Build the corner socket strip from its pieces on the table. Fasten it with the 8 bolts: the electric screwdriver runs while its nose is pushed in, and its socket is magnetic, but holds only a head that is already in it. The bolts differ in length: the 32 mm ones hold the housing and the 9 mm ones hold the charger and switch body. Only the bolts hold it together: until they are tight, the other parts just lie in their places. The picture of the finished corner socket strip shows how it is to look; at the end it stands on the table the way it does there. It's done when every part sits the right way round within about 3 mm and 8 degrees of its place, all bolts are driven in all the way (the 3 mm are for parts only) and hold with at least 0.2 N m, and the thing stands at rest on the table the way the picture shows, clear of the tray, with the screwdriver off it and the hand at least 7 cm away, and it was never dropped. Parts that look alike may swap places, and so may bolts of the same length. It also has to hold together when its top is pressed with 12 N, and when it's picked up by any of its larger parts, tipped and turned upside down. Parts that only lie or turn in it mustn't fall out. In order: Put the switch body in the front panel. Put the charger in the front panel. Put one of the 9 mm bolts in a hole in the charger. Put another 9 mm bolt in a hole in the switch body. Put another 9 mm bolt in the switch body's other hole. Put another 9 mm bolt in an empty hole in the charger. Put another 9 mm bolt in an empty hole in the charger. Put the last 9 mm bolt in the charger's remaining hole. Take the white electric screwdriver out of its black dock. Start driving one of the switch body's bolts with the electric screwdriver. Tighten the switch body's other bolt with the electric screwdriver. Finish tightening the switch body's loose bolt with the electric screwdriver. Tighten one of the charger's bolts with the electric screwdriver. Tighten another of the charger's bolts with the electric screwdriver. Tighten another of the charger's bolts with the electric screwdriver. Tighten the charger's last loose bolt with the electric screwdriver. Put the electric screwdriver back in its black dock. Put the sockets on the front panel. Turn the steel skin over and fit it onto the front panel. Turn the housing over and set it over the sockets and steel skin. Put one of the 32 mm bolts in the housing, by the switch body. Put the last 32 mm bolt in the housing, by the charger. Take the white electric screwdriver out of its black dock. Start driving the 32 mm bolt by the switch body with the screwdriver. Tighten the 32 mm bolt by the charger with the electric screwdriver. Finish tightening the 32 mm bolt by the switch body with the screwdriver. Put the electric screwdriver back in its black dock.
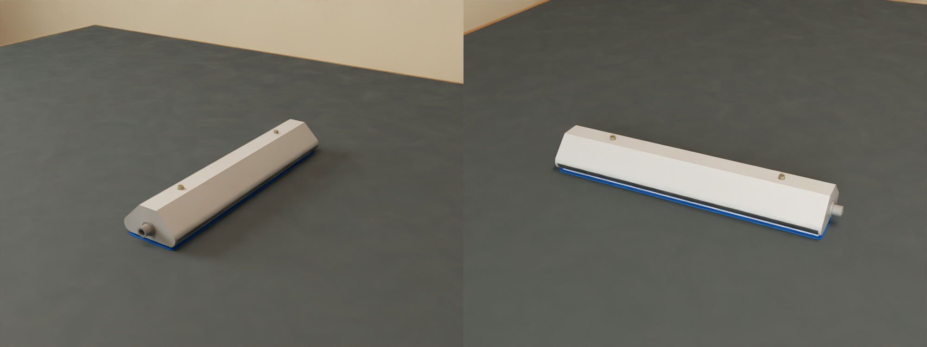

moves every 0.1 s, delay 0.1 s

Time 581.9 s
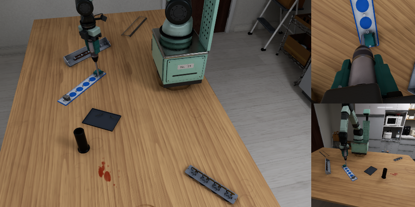C545 R428676520502600502416500555036e471550528

hold
R500501499501500500500
R500499498502500500500
R501500493506500500500
R501501487511500500500
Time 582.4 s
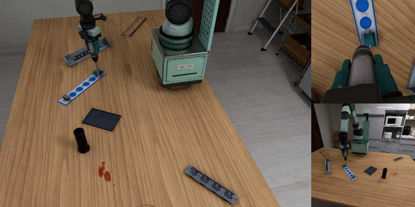C545 R427676519502600504416500555036e471550526

R501503482515500500500
R501504481516500500500
R501505481516500501500
R501505482515500501500
R500505484513500501500
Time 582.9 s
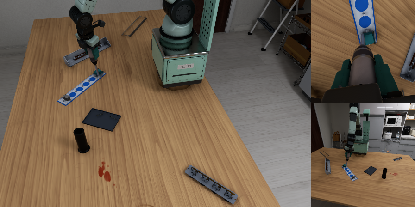C545 R428677510501596529417485553036e471553504

R500505486511500501500
R500502492506500500500
R500499497502499500500
R500495500
R500491499
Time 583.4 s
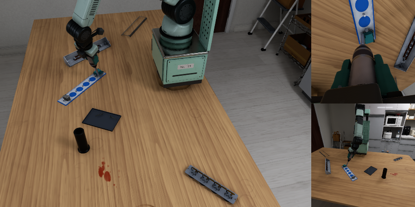C545 R428679504501590544416477550036e471558492

R500487500
R500484501
R499482509496500500500
R497483519492500500500
R495487529487501500500
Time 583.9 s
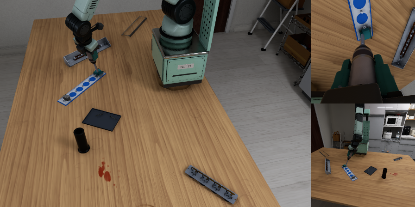C545 R428672506501591542416478550036e474553496

R495492532485500499500
R497493536484500500500
R499494535484500500500
R499496532486500500500
R499499527489500500500
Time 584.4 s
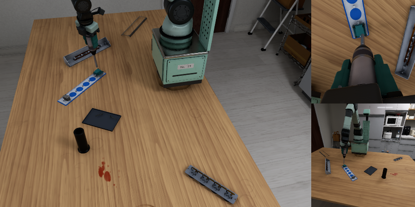C545 R426668523501599516416492554036e477546520

R499500519492500500500
R500500513494500500500
R500499507
R500499502499500500500
hold
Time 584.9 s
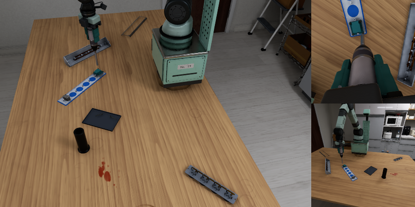C545 R426668532501600502416500555036e477546532

hold
hold
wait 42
R499500503498500499500
R499502507495500499500
R498505512491500499500
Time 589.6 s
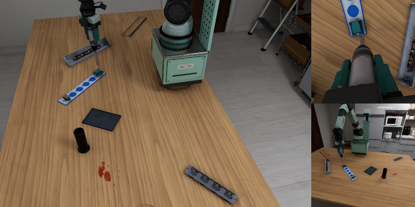C545 R426668533502600499416502555036e477546533

R497508517489500499500
R497508518488500499500
R497507516488500499500
R497507511491500499500
R498508506495500499500
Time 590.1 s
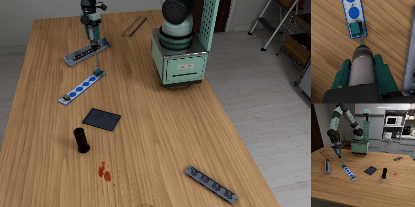C545 R425673541504598479417514553036e475551549

R499506502498500499500
R500502501499500500500
hold
hold
hold
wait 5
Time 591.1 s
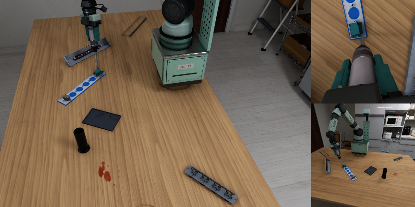C545 R424675542504597476417516553036e473554554

hold
hold
hold
hold
hold
hold
hold
R499499501
R499499502500499500500
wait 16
R500501500
R500503500500501500500
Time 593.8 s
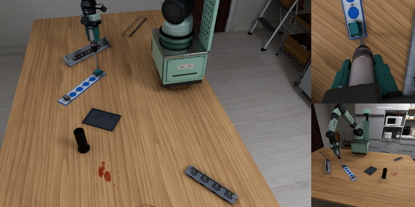C545 R424675543504597476416516552036e473554554

R501501496503501500500
R502498491507500501500
R503498485511500502500
R503498482513500502500
R502498482513500502500
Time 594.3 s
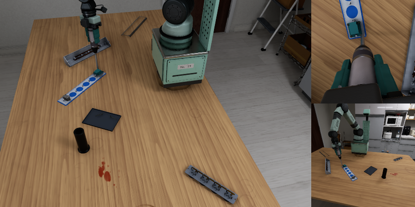C545 R425675538502599488416508554036e473552547

R502499485511500501500
R502499490506500501500
R502497495502500500500
R501492498
R500487499
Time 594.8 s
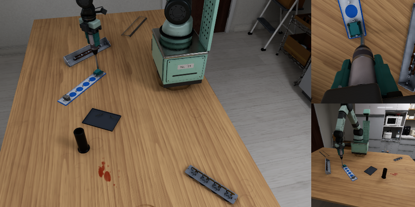C545 R426674533501600502416500555036e473549532

R501486499
R501487498
R501492499
hold
hold
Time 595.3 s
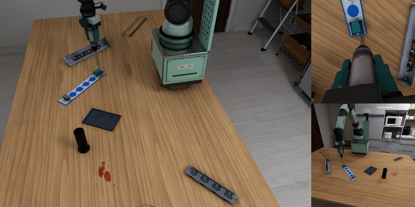C545 R426668532501600502416500555036e477546532

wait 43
R499503500
R499512500500500499500
R499516500
R500510500e491506496
hold
